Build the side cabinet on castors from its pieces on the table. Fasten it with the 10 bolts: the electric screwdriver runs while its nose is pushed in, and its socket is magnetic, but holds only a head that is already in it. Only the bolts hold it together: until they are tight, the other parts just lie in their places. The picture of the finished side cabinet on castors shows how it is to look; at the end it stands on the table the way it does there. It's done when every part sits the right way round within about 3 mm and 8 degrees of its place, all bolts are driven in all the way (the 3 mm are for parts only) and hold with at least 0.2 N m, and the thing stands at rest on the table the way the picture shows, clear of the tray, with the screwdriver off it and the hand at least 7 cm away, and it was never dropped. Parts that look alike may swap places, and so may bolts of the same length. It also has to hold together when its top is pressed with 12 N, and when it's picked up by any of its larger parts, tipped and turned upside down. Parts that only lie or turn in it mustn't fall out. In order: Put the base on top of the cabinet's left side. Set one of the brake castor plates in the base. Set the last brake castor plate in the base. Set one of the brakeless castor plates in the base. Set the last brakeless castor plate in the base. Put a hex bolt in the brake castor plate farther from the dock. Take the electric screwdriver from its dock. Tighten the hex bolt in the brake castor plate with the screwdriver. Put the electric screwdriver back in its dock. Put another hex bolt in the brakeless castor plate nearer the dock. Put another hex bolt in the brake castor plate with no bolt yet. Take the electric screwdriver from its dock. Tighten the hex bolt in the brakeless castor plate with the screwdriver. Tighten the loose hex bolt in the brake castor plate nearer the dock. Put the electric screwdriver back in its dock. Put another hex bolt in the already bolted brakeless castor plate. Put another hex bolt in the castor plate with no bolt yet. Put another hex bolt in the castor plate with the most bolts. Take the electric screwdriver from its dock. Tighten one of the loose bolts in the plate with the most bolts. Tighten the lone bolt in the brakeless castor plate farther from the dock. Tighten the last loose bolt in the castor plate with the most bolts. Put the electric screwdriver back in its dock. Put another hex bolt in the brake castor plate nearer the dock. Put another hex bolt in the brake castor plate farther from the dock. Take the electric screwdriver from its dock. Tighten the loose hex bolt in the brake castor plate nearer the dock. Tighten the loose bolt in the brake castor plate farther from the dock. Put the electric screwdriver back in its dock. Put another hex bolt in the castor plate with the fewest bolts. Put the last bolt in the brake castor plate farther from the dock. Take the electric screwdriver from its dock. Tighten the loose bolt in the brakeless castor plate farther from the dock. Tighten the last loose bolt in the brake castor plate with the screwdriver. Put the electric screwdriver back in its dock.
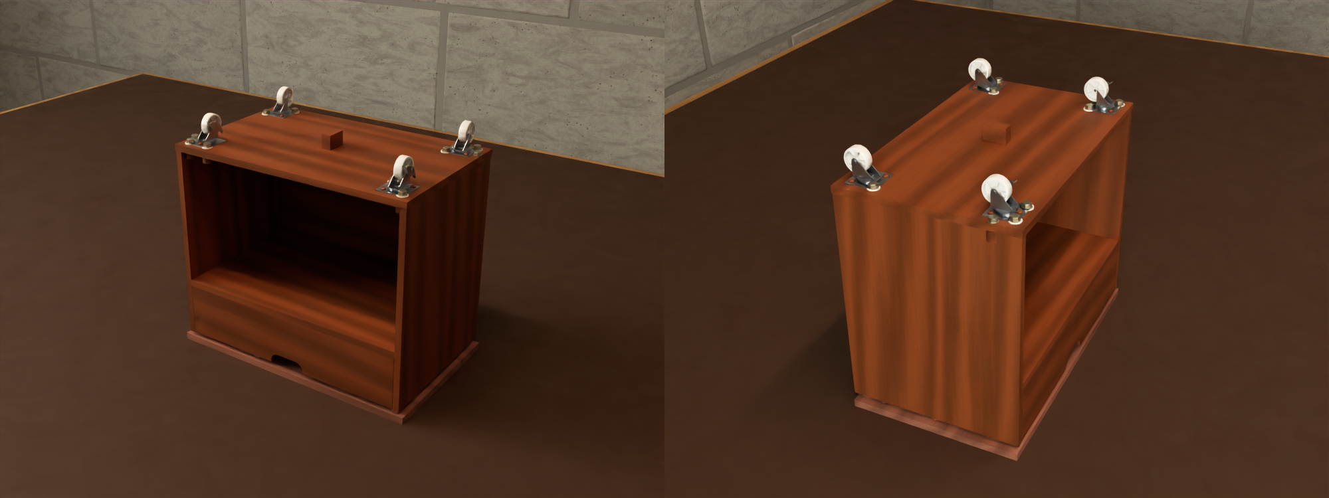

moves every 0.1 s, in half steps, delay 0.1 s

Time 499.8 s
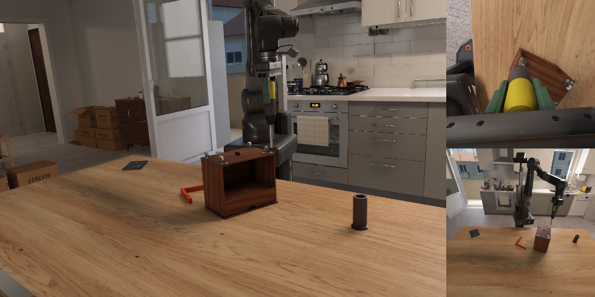C512 R537533561499600501452500412037e538436645

R499502504
R499500504
R499500502
hold
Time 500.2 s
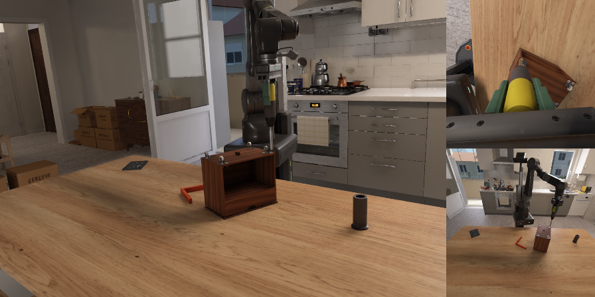C512 R537534561499600501452500412037e538437645

R499498502
hold
R500498503
hold
R499498502
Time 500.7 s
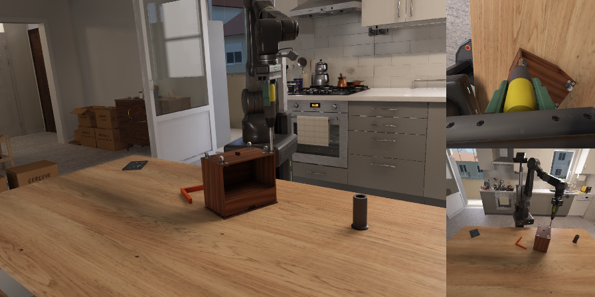C512 R537535561499600501452500412037e538437644

R499498502
hold
R500498503
R500498503
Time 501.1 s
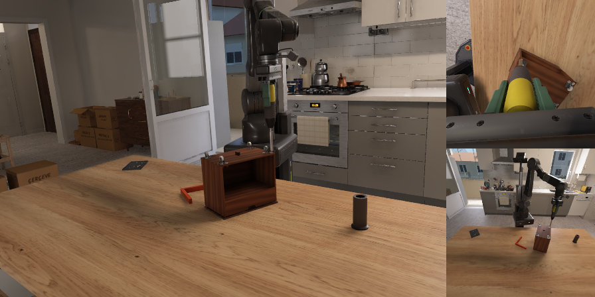C512 R537535561499600501452500412037e538437644

R500498503
R500498503
hold
hold
